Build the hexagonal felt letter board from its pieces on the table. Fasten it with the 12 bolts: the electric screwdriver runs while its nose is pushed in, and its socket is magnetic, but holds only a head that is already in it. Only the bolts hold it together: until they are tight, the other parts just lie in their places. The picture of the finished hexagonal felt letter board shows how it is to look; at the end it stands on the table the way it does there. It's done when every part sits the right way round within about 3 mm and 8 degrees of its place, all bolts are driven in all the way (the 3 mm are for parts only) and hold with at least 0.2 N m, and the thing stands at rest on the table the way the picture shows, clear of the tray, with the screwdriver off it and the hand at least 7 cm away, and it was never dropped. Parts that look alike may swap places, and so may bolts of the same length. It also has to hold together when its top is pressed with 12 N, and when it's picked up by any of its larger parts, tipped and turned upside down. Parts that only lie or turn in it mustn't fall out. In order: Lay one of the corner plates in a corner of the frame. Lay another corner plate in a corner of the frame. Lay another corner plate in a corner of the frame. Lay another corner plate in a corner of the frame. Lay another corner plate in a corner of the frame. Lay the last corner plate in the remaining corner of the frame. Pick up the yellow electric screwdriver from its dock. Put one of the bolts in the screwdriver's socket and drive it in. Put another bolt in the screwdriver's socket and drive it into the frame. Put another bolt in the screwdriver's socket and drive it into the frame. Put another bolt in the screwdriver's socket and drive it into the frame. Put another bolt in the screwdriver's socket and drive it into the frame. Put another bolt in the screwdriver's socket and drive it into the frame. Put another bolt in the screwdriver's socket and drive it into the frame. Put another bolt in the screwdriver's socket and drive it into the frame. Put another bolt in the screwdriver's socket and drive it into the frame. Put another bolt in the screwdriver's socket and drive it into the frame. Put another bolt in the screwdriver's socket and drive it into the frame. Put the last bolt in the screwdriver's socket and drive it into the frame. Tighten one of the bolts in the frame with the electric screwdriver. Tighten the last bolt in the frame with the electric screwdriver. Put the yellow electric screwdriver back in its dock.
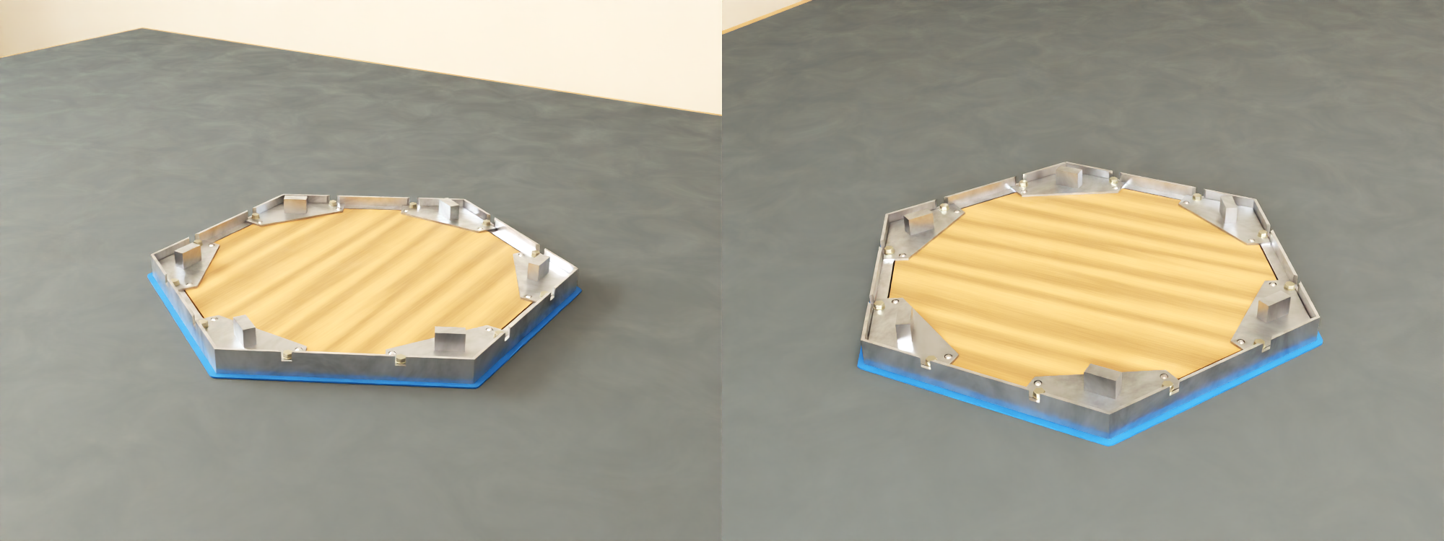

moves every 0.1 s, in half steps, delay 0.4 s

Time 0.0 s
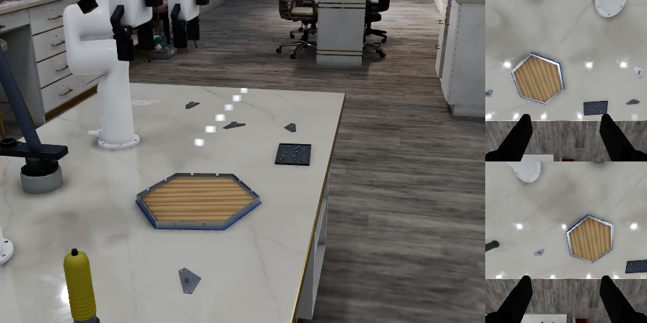C523 R448558520500600500523500597089e356517474 L465567592500600501523499597089e401518675

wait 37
R501504496500502500460 L501504504500496500460
R504514491500508500460 L501510514500486500460
R509530477500518500460 L505522530500470500460
R514548464500530500460 L509534547500450500500
R521566450500540500460 L514548565500434500500
R522578445500544500500 L516556574500424500500
R525586441500550500500 L518560584500418500460
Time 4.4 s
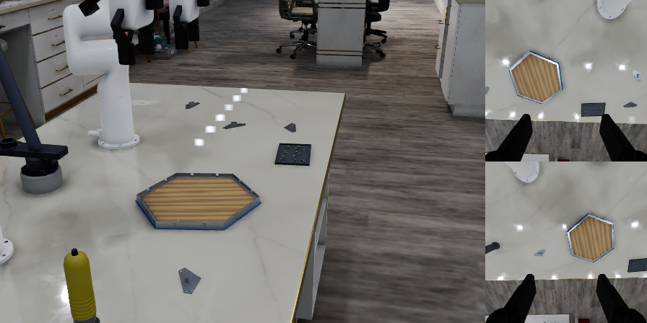C523 R449560519500600500527500596077e356517474 L466569594500600501515499599089e401518676

R524582445500550498500 L519556586500418498461
R523582443500550498500 L519554586500418498500
R521582441500550498500 L516556583500418500500
R520582440500550500500 L517558580500418500500
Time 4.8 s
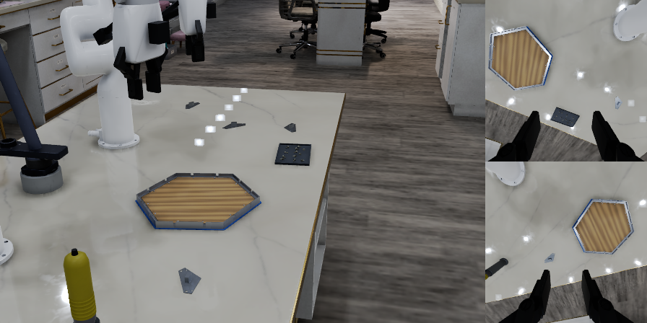C523 R454577507500600500558500581035e353518474 L469581610499600501458499591062e392521682

R522584439500552498500 L518562582500414500500
R524584437500552498500 L516564583502416500500
R524582437501550498500 L517560586501416498500
R524580439501550498500 L519558586500418498500
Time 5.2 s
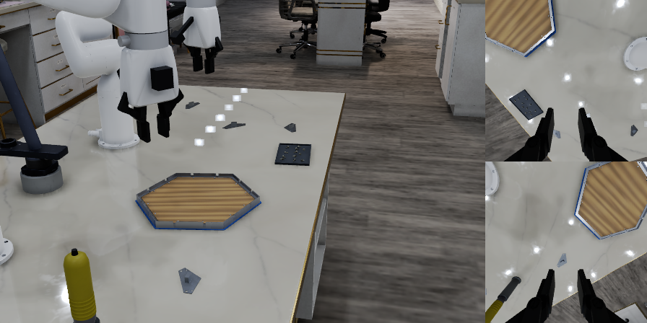C523 R458592496500600500581500559032e354517477 L472591625499600500418499557032e384523683

R527582440500550498500 L521556586500418500500
R525582442500548498500 L518558584500418500500
R527582440500548498500 L515560589502416500500
R524572445500542498500 L515562589501416498500
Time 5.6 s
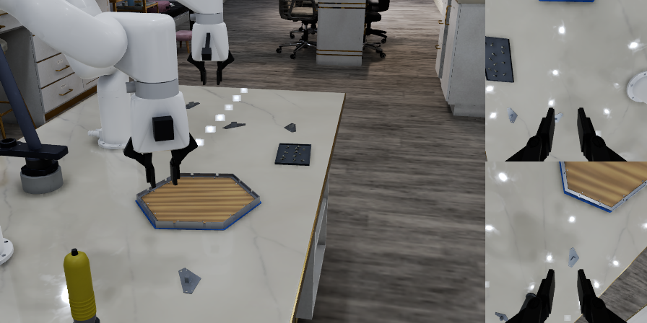C523 R465612481500600500598500519032e364515484 L477606646499600499401499489032e377522676

R518560456498534499500 L517562588501418498500
R514542466498526499500 L517560588502418500500
R508526482500516498500 L517552580502422500500
R506514490500508498500 L514546573501432498500
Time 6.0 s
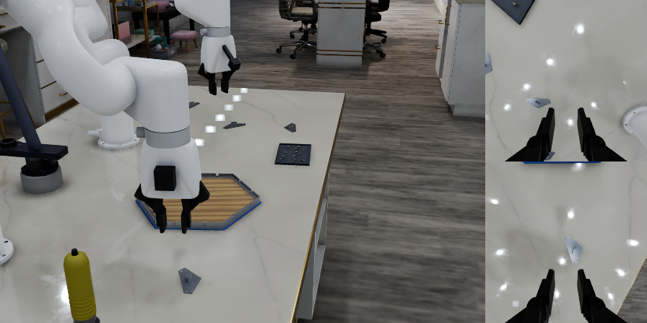C523 R470628469500600500599500486032e380516491 L481619664499600499425499434032e382518668

L511538561501444498500
L511526545501458498500
L509518527501472498500
L503510514500486500500
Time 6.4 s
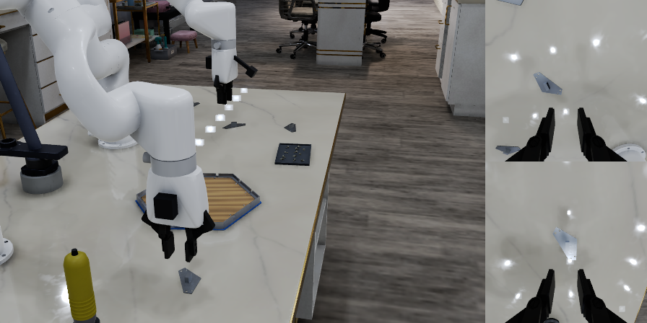C523 R472635464500600500596500472032e387518493 L484630680499600499468499405032e393515663

hold
hold
hold
hold
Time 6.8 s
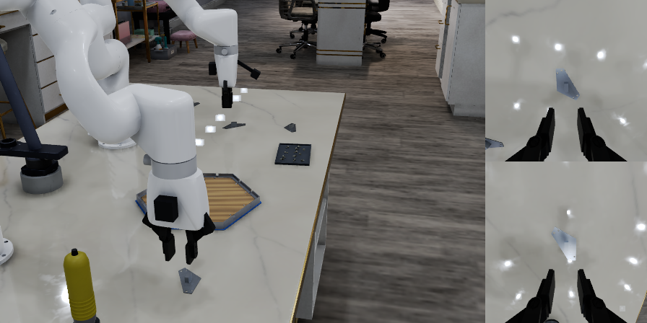C523 R472635464500600499596499472032e388518494 L485635688500600499495499400032e403515661

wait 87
R500504502 L504504499
R502510508 L508512498
R503522514 L516524496
R505536519 L523536494
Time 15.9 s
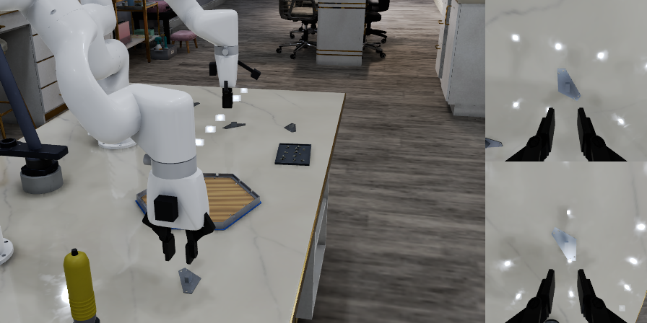C523 R472635464500600499596499472032e388518494 L486635688500600499496499400032e404515661

R505542519 L525542494501500498500
R504540517e532514521 L522540497
R504532509 L514532499
R501530506 L508530498
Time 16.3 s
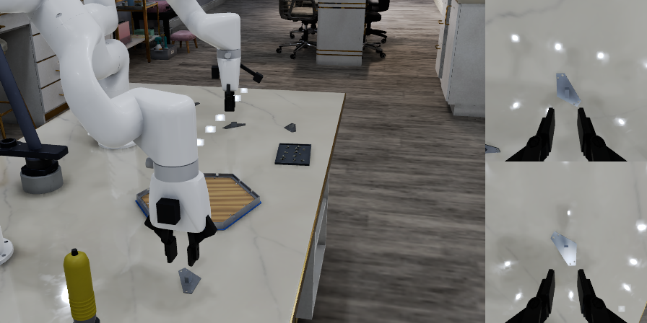C523 R473640467500600499596500472032e391519495 L489640688500600499496499400032e411515659

R500526502 L501528498
R500522502 L500522500500500500500
R500512502 L498512500
L500506500
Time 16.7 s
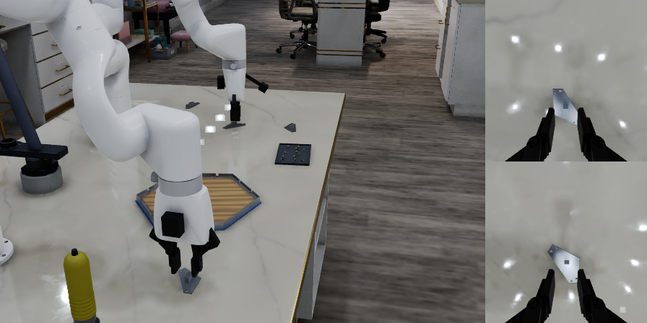C523 R473646469500600499596500472032e396521498 L492647687501600500496500400032e420517656

hold
L500500500
R500500500500500500468 L500498500500500500468
hold
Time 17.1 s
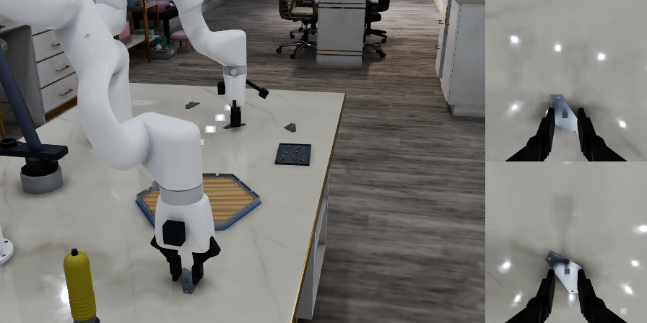C523 R473650470500600499596500472032e399523499 L492650687500600500496500400032e425518655

hold
hold
hold
hold
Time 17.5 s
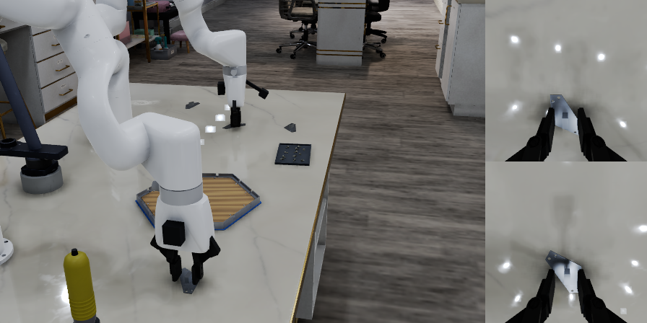C523 R473650470500600499596499472031e399523499 L492651687500600500496500400031e425518655

hold
hold
hold
hold
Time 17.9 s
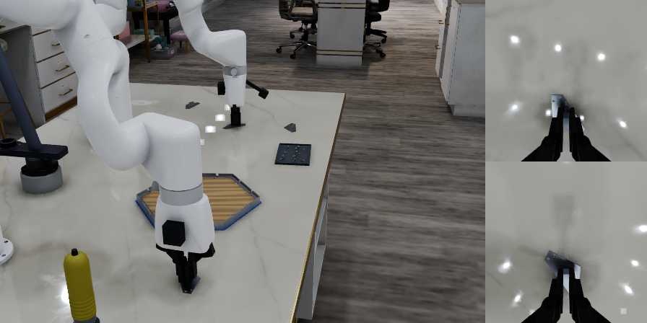C523 R473650470500600499596500472007e399523499 L492651687500600500496500400007e425518655

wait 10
L500498500
L500488500
L500474498
L501450494500502500500
L500436484500506500500
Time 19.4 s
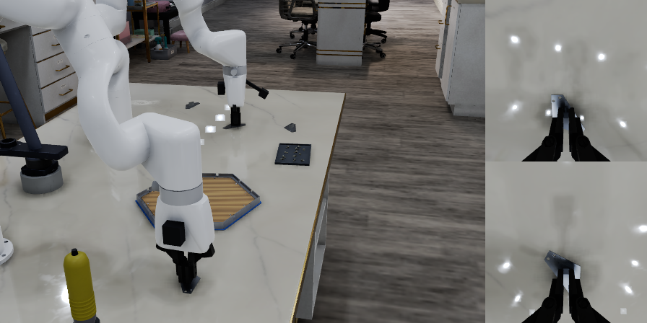C523 R473650470500600499596499472007e399523499 L492651687500600500496500400007e425518655

L502442456500512500500
L502460421500520502500
L499478402500528502500
L496490400498528500500
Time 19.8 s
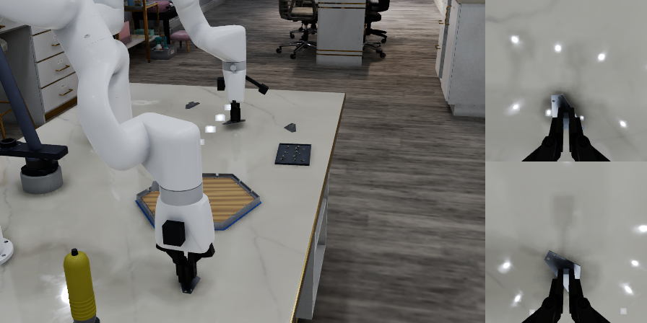C523 R473650470500600499596500472007e399523499 L492645686501600500495500400007e419516657

L495500396498528500500
L497502396500528500500
L496502398500530500500
L496500400498530500500
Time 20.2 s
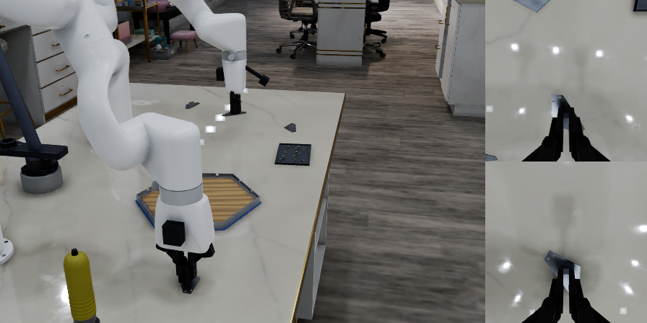C523 R473650470500600499596500472007e399523499 L492636672501600500482501402007e407515659

L497498402498528500500
L496500398500528500500
L494498392500528500500
L490500391500528500500
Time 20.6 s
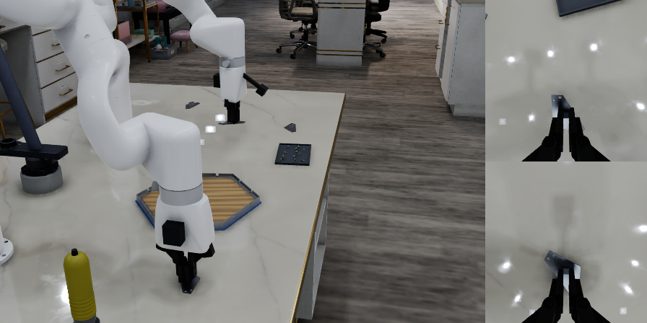C523 R473650470500600499596500472007e399523499 L491636647501600500459500409007e406515657

L493502395500528500500
L497504394498528500500
L496500392498530500500
L495498394500528500500
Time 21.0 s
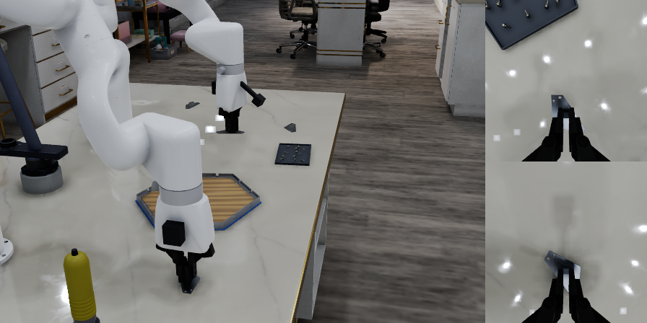C523 R473650470500600499596500472007e399523499 L490636625500600500441500419007e409515653

L497498396500528498500
L498502400498528500500
L501504409498526500500
L499510420500522500500e520514454
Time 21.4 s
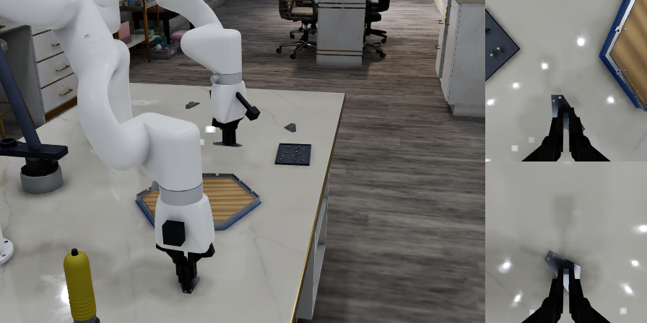C523 R473650470500600499596500472007e399523499 L488636605500600500427500432007e413515647

L498524439500516498500
L499536463500510498500
L501534487
L499520494
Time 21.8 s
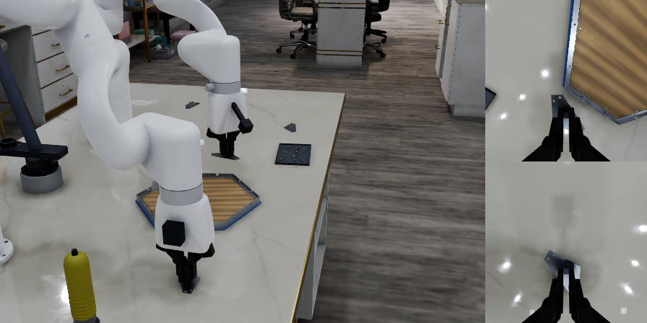C523 R473650470500600499596500472007e399523499 L488636584499600499415499448007e419518639

L502508500
hold
L500500502
hold
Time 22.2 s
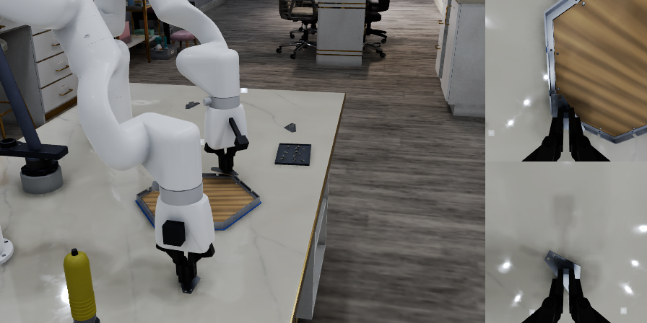C523 R473650470500600499596500472007e399523499 L487643575500600500410500456007e423521631

hold
hold
hold
hold
hold
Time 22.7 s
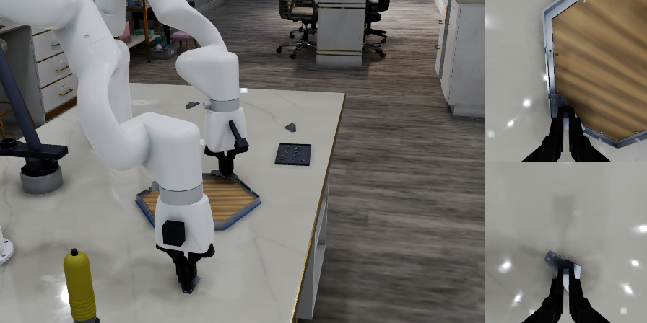C523 R473650470500600499596500472007e399523499 L488644575500600499411500455007e423521630

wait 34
L502504500
L505510497
L505516497
L503514497
L502510500
L500506502
hold
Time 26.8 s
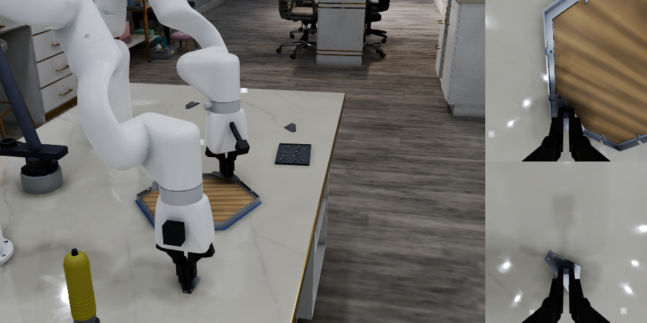C523 R473650470500600499596500472007e399523499 L488646574500600499410500455007e425522629

L502502501
hold
L502502501
L500504500
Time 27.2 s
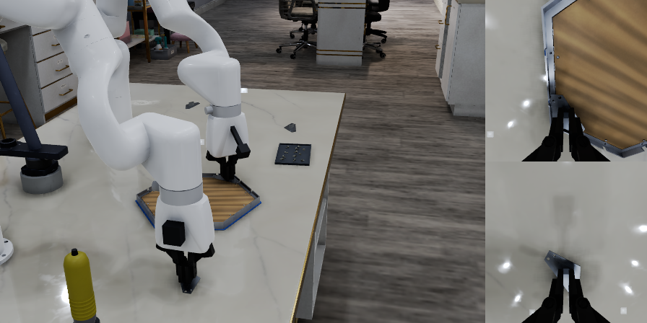C523 R473650470500600499596500472007e399523499 L488647575500600499410500455007e425523628

L500506500
hold
hold
hold
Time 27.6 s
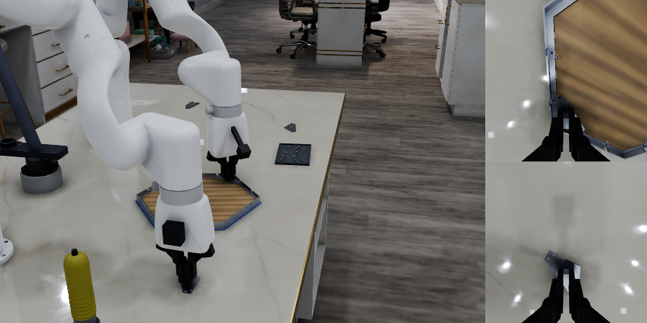C523 R473650470500600499596500472007e399523499 L489648575500600499410500455007e426523628

hold
hold
hold
hold
hold
L498502500
L500498500
hold
L500502498
hold
L500504500
hold
hold
L498504500
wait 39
L499500502
L499498502
hold
L502500501
L504502501
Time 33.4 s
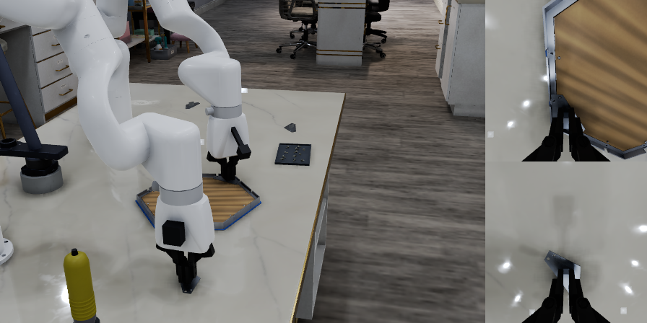C523 R473650470500600499596500472007e399523499 L489648574500600499411500455007e426523628

L502506501
L502504500
hold
hold
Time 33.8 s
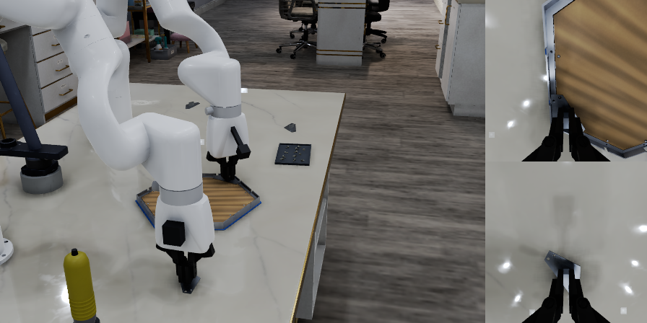C523 R473650470500600499596500472007e399523499 L489648575500600499410500455007e426523628

hold
hold
hold
hold
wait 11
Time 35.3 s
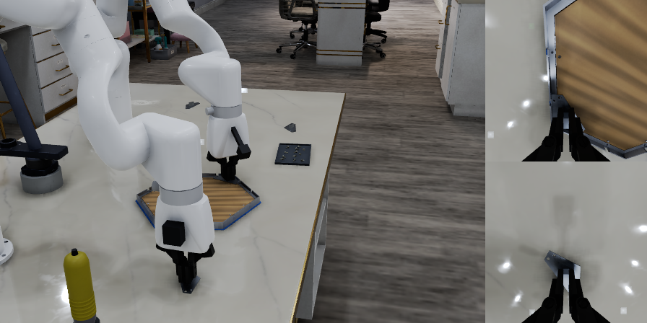C523 R473650470500600499596500472007e399523499 L489648575500600499410500455007e426523628

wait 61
L500504500
hold
hold
L500504500500502500500
hold
L500504500500500500500
hold
hold
hold
hold
hold
hold
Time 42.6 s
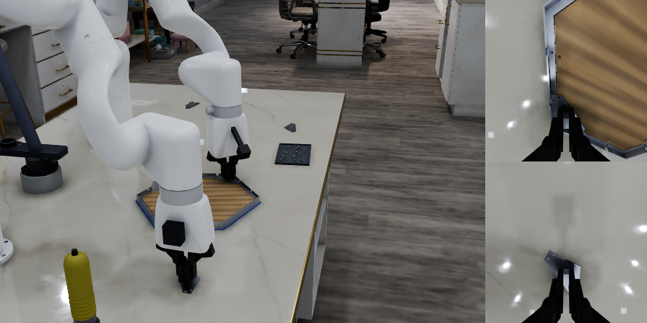C523 R473650470500600499596500472007e399523499 L489648575500600499410500456007e426523628

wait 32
L498504500
hold
hold
L499504502
hold
hold
L498504500
hold
hold
hold
hold
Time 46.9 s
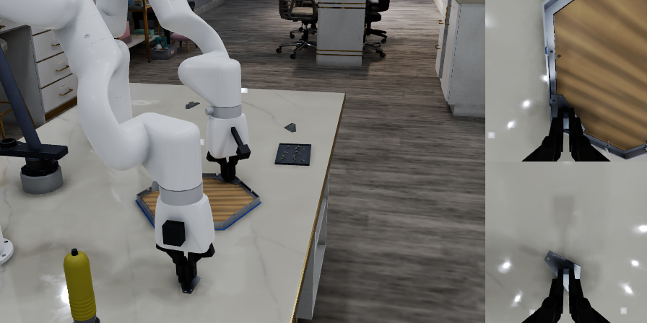C523 R473650470500600499596500472007e399523499 L489648575500600499410500456007e426523628

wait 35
R500498500 L500504500500500500514
R502488500 L500504500500500500511
R502472501500502500500 L500502500
R503448505500504500500
R505436519500514500500 L500496500
R512442549500536502500 L500492500
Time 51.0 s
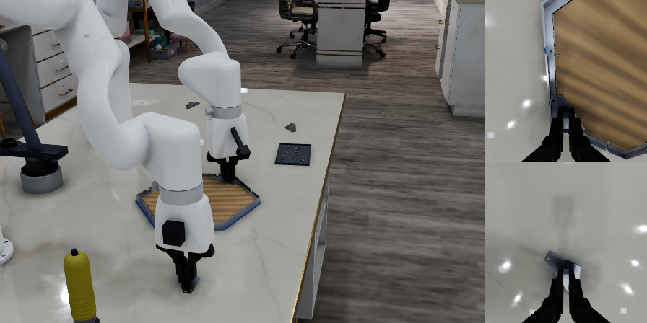C523 R473650470500600499596500472007e399523499 L489648575500600499410500456008e426523628

R516460583500554502500 L500480500
R520482600500566502500 L500464502
R520500598500570500500 L502452508500498500500
R520504600502572500500 L508448523500488500500
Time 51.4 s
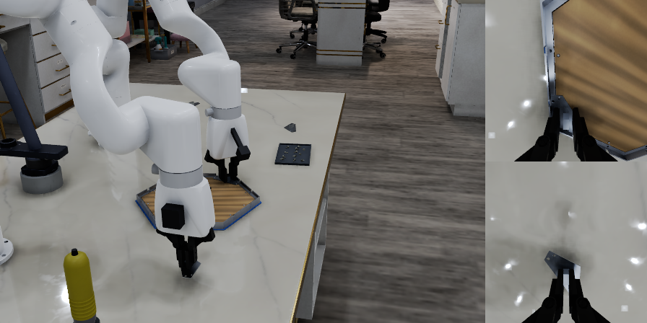C523 R474639473501600499593499464007e390519497 L488648575500600499410500456018e426523628

R520500600500572500500e508510541 L515454544500474502514
R520500600500574500500 L527474568500460502500
R519502602500570500500 L534492582500452500500
R519504594500566500500 L537504592500446502500
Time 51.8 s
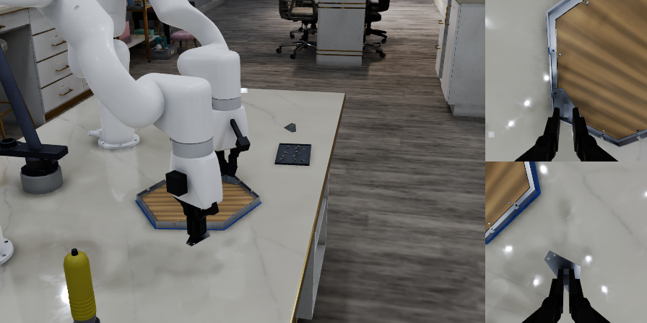C523 R478636490500600499571500429007e390519501 L489642576500600499410500455018e423521632

R517508580500556498500 L541500593500444500500
R514526556502540500500 L541504599500444500500
R508538531502522500500 L540502597500444500500
R502532510 L540502595500444500500
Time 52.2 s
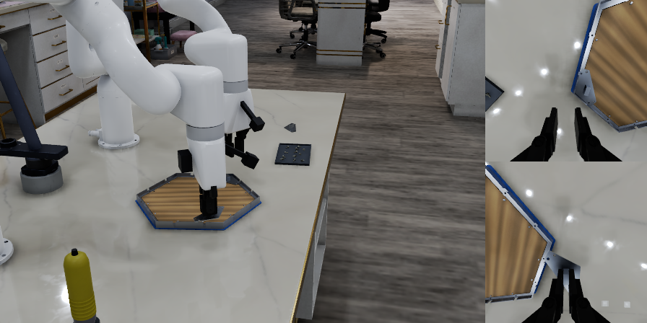C523 R482636511499600499525500403007e392521510 L494636589500600499426500433029e420518638

R501516504500502498500 L542500597500444500500
R500508498 L546500604500444500500
L547498600500444500500
L542500597502444501500
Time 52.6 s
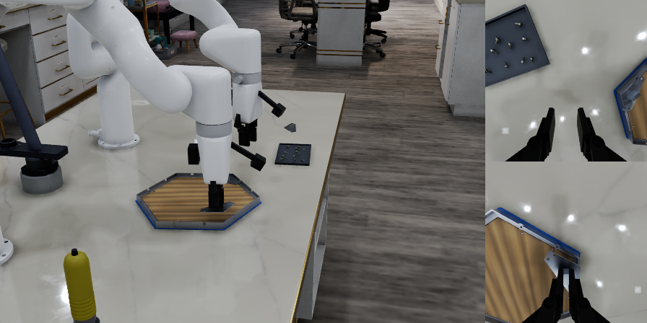C523 R485642524499600500494500400007e396526518 L504636612500600499464499407032e421518643

R500500500 L541498591502446500500
L539498591500446500500
L542496597500442500500
L544496596500442500500
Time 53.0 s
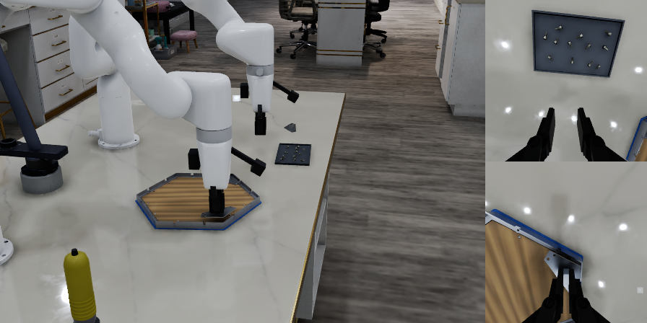C523 R485644524500600499493499400007e396526518 L512636631500600499500499400032e424518644

L543498592500446500500e541520492
L542500589502448500500
L539502577502454500500
L529502567500460500500
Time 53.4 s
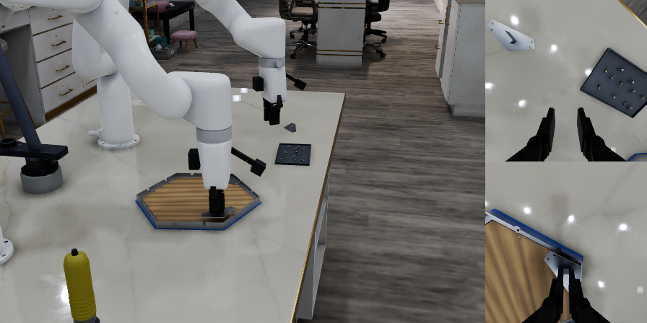C523 R485644524500600499493499400007e396526518 L521635651500600500541500409032e430521645

L521500554500468498500
L516500531500480498500
L508502517500490500500
L504498509502496500500
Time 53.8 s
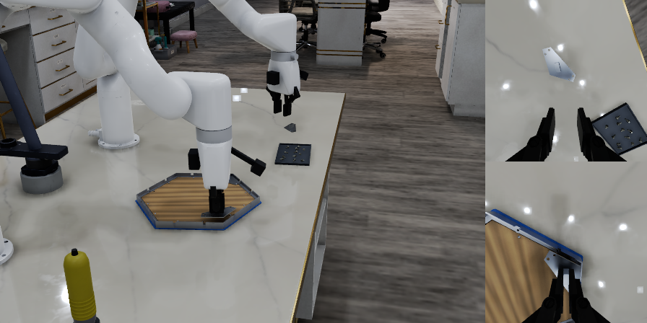C523 R485644524500600499493499400007e396526518 L531636672500600500575500434032e441526644

hold
L500500500500500500500
hold
L500500500
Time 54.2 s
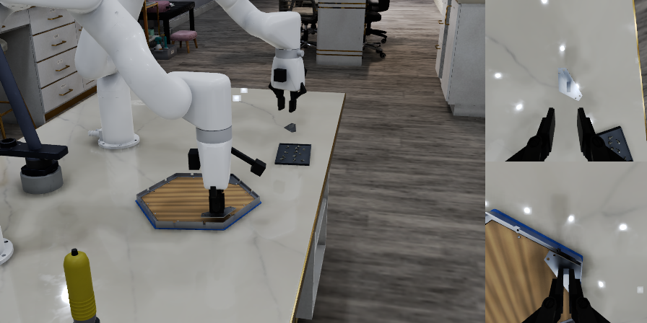C523 R485644524500600499493499400007e396526518 L534636678501600500583499444032e444528645

hold
hold
hold
hold
